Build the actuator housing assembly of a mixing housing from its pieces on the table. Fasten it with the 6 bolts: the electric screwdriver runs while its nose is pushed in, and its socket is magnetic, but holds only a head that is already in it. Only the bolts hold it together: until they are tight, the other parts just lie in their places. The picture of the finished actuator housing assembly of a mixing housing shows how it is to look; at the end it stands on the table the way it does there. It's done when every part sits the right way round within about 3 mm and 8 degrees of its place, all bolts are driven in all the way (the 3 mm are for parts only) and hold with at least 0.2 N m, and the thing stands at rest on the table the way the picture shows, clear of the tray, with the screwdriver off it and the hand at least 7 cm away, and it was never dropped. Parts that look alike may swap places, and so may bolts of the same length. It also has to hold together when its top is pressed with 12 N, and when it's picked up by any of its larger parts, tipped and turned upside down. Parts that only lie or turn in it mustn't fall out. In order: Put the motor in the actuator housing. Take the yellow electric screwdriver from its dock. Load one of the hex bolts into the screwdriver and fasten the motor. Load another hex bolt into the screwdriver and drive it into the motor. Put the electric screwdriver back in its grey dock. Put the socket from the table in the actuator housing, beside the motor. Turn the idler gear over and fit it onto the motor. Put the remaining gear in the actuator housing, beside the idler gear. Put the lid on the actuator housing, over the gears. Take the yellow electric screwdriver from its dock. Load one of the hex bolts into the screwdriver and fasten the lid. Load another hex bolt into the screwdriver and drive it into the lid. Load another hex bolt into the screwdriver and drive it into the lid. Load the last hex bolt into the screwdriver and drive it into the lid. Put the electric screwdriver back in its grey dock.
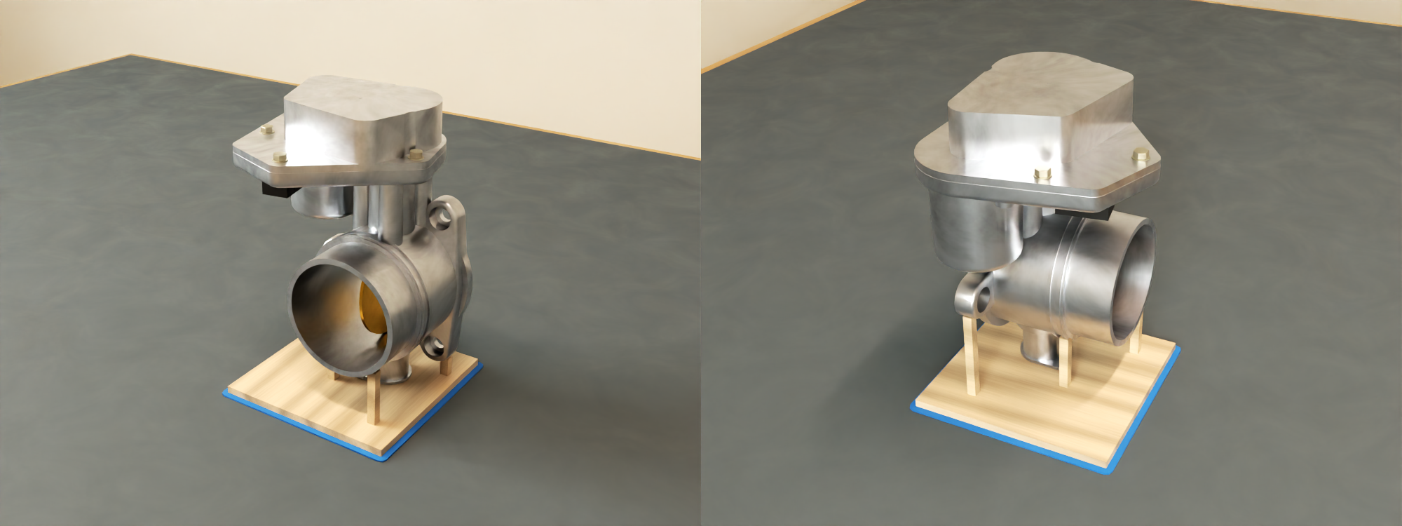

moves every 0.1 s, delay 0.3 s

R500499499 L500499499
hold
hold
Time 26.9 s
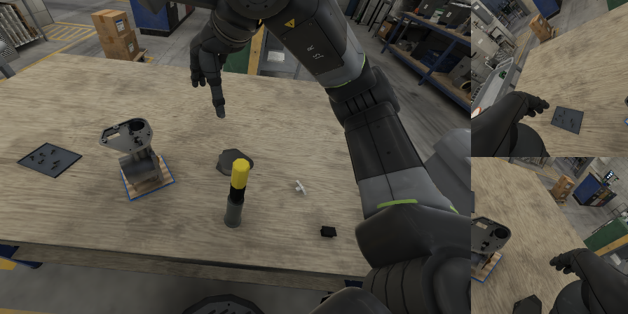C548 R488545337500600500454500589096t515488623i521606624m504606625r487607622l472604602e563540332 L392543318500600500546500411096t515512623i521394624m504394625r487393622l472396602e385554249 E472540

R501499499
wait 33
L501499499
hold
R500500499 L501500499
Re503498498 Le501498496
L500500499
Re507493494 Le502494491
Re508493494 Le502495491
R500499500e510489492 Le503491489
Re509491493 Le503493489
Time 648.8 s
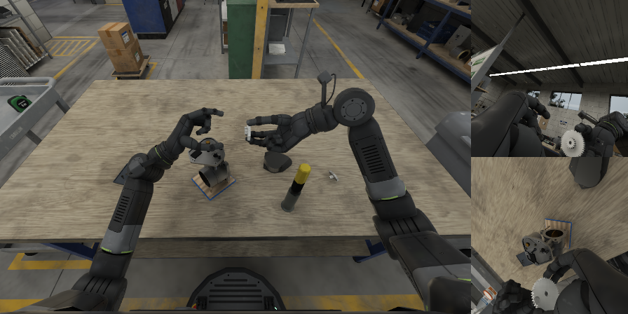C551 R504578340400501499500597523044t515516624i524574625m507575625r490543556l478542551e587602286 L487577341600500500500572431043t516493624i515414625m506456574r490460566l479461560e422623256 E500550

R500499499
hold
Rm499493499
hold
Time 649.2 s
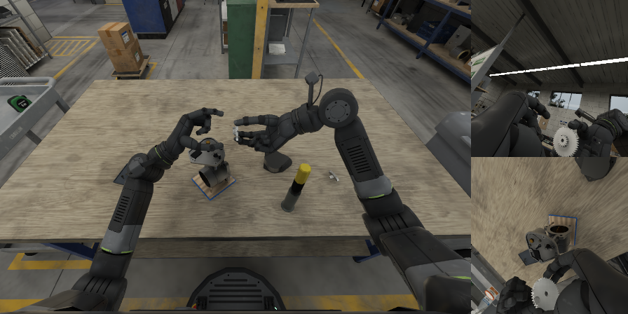C551 R500578341400501500501597523044t515516624i524574625m507575625r490543556l478542551e586602287 L487577341600500500500572431043t516493624i515414625m506456574r490460566l479461560e422623256 E500550

Ri500492498
Rm500493498
hold
Rt500515498
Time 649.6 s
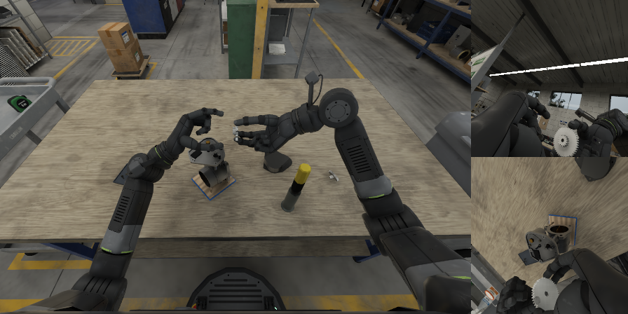C551 R500578341400501500501597523044t515516624i524574625m506575626r490543556l478542551e586602287 L487577341600500500500572431043t516493624i515414625m506456574r490460566l479461560e422623256 E500550

hold
hold
Rt501515498i499493499
hold
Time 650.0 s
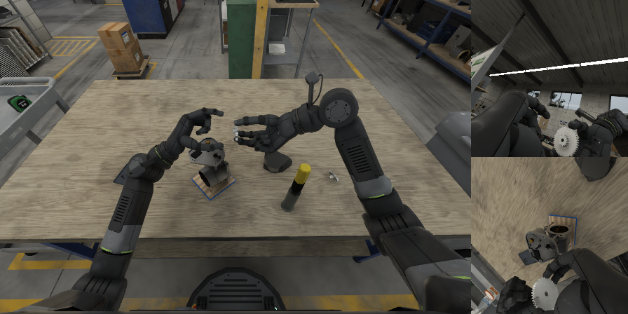C551 R501578341400501500501597523044t515516624i524573625m506575626r490543556l478542551e586602287 L487577341600500500500572431043t516493624i515414625m506456574r490460566l479461560e422623256 E500550

hold
Rt502515498
hold
hold
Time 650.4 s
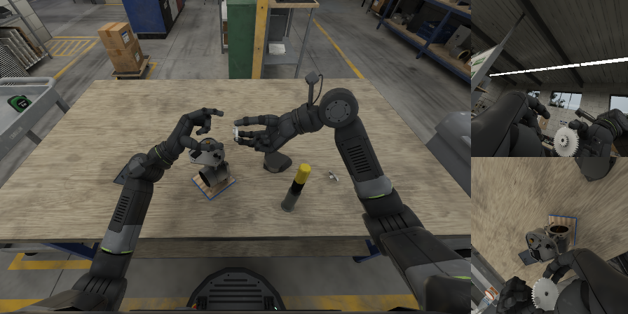C551 R501578341400501500501597523044t514516624i524573625m506575626r490543556l478542551e586602287 L487577341600500500500572431043t516493624i515414625m506456574r490460566l479461560e422623256 E500550

hold
hold
Rt501515498
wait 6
Ri498493499
hold
hold
hold
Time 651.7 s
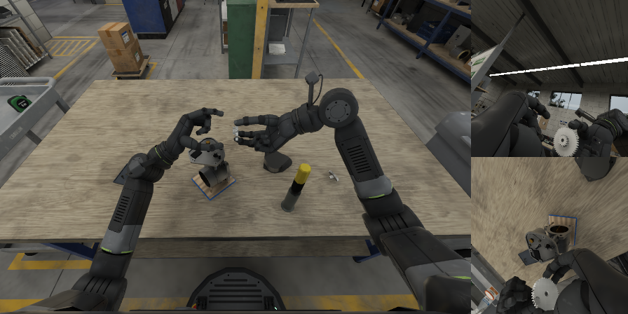C551 R501578341400501500501597523044t515516624i524574625m506575626r490543556l478542551e586602287 L487577341600500500500572431043t516493624i515414625m506456574r490460566l479461560e422623256 E500550

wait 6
Rt500515498
hold
hold
hold
hold
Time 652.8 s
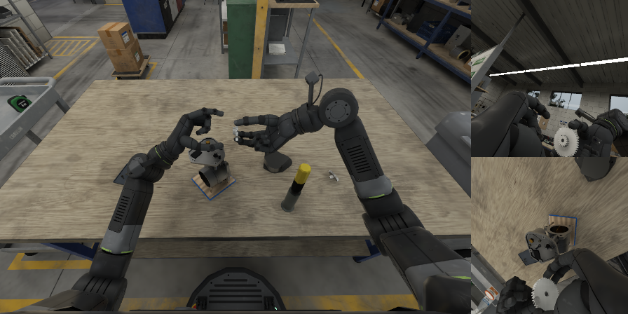C551 R501578341400501500501597523044t515516624i523574625m506575626r490543556l478542551e586602287 L487577341600500500500572431043t516493624i515414625m506456574r490460566l479461560e422623256 E500550

Rt501515498
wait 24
L504500499501501500500
L511500499502502499500e505500503
L517500499502502499500
L519499499502501499500
L517500499
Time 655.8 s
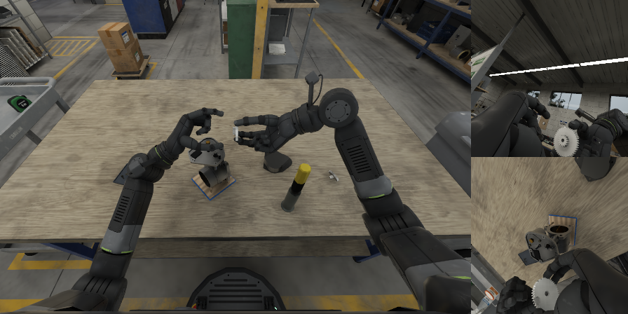C551 R501578341400501500501597523044t515516624i523574625m506575626r490543556l478542551e586602287 L488578341600500499499573431043t516493624i515414625m506456574r490460566l479461560e423623256 E500550

L514499498e504500503
L509499498
L504499499
hold
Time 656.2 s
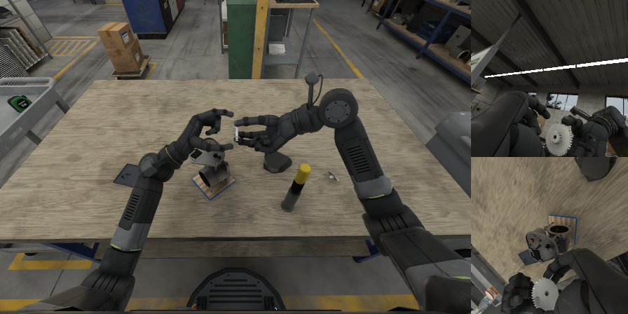C551 R500578341400501500501597523044t515516624i523574625m506575626r490543556l478542551e586602286 L495578341600499498499574433043t516493624i515414625m506456574r490460566l479461560e427624258 E500550

hold
Lt500498500i500502500
Lt500493500i500506500
hold
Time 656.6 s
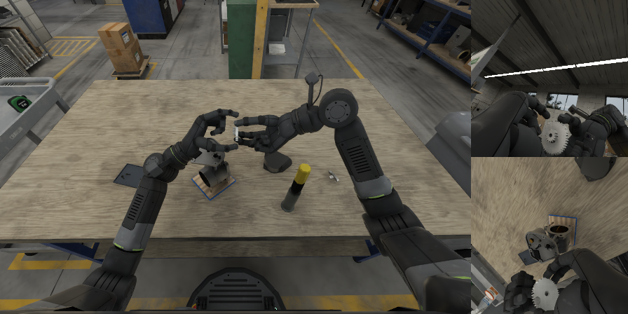C551 R501578341400501500501597523044t515516624i523574625m506575626r490543556l478542551e586602286 L496578341600499498499574433042t516493624i515414625m506456574r490460566l479461560e426624258 E500550

Li500506500
Lt500496500i500505500
Li500505500
Lt500496500i500505500
Li500504500
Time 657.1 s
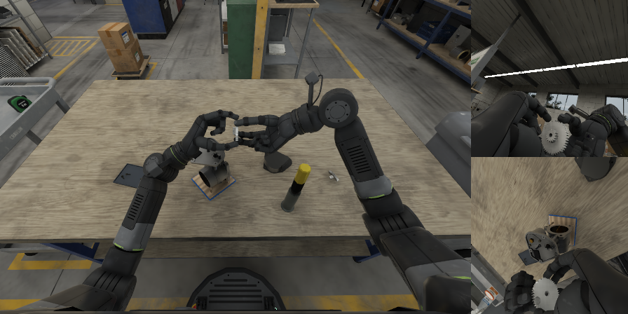C551 R501578341400501500501597523044t515516624i523574625m506575626r490543556l478542551e586602286 L496578341600499498499574433032t515486624i515422625m506456574r490460566l479461560e426624258 E500550

Lt500489499i501511498m500500498r500499498l500500498
Lt501481497i502518496m500500497r500500497
Lt501481497i502518496m500500497l501500497
Rt502514498m501492498 Lt501483497i502519496m500500497r500500497
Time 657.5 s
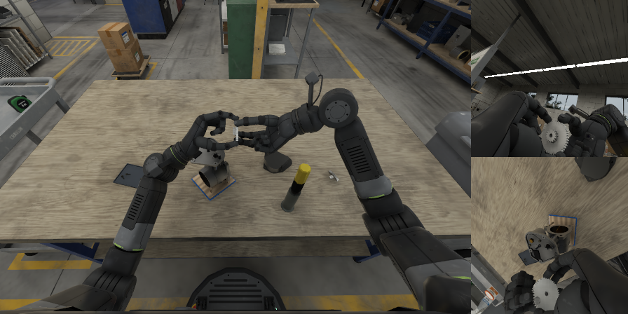C551 R501578341400501500501597523044t515516624i523574625m506575626r490543556l478542551e586602286 L496578341600499498499574433030t515485624i515424625m506456574r490460566l479461560e426624258 E500550

Lt501482496m500500497r500500497l501499497
Lm500500497
Lm500500497r499500497l500500498
Lm500500497l500500498
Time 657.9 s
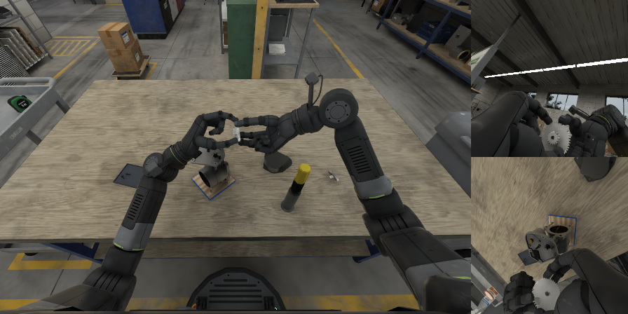C551 R501579340400501500501597523044t514516624i523574625m506575625r490543556l478542551e586602286 L496578341600499498499574433021t515479624i516428625m506456570r491460562l479461556e426624258 E500550

Lt502483496m500500497r500499497l500500498
Rt503514498 Lm500500497r500499498l500499498
Lm500499498
Lr500499499l500499499
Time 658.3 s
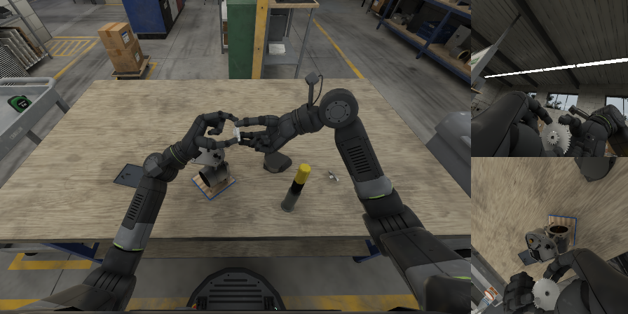C551 R501578340400501500501597523044t514516624i523574625m506575625r490543556l478542551e586602286 L496578341600499498499574433021t515478624i516428625m506456565r490460558l479460553e426624258 E500550

Lm500499499l500499499
Rt502513498m500493498 Lr500499499
Rt501506499i500497499m500497499 Lr499499499
Rt500499500i500501500m500500501 Lr499499499
Ri500501500m500501500
Rt500498500i500501500m500501500 Lr500499500
Rt500498500i500502500m500501499 Lt502482496
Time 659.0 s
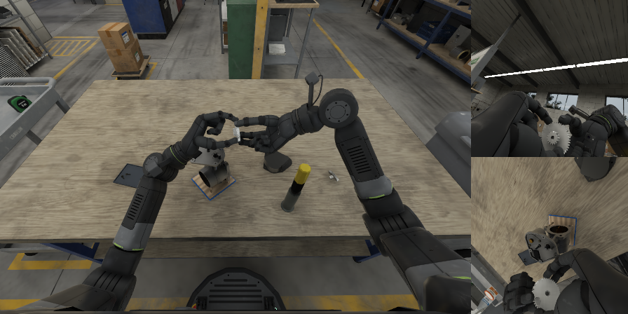C551 R501578340400501500501597523045t514516624i524575625m506577626r490543556l478542551e586602286 L496578341600499498499574433022t515479624i516428625m506455563r490458556l478459551e426624258 E500550

Rt500496500i500504500m500503500
Rt501491500i500510500m500509500r500500503l501498502
Rt501493500i500509500m500511500r500499504l501497503
Rm500506500r500498507l500498505 Lt503481495
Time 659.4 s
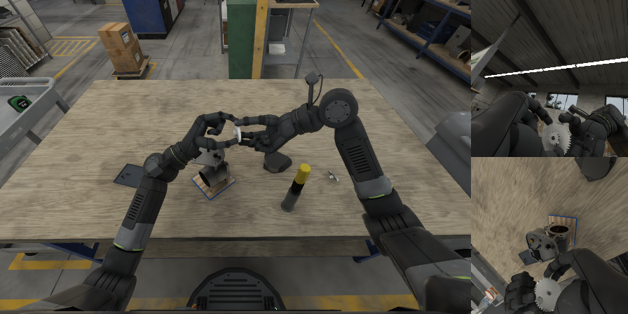C551 R500578341400501500501597523050t514514624i524577625m506579625r490543556l478542551e586602286 L496578341600499498499574433022t515479624i516429625m506455563r490457556l478458551e426624258 E500550

Rm500501500r500499504
Rr500500503l500500503
Rm500499500r500500502
Rr500500502l501500502 L500499499
